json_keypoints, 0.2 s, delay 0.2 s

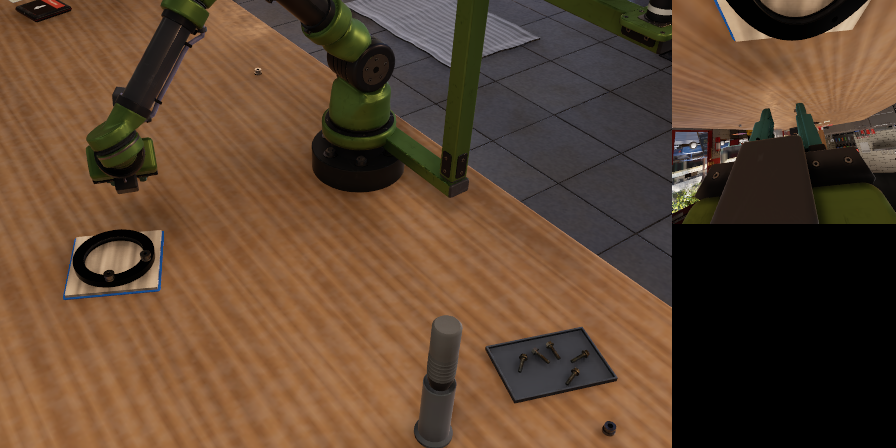R 399 -82 93, -22 -66 -72, 95 -32 1, 34. Camera 685 932 802, -44 -64 -63, -83 56 0
{"arm": {"points": [425.0, -2.7, 178.9, 373.2, -73.4, 92.6, 424.5, -90.7, 93.0]}}

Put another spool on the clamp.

{"arm": {"points": [413.9, -113.8, 196.8, 357.3, -144.7, 92.0, 400.5, -177.3, 92.4]}}
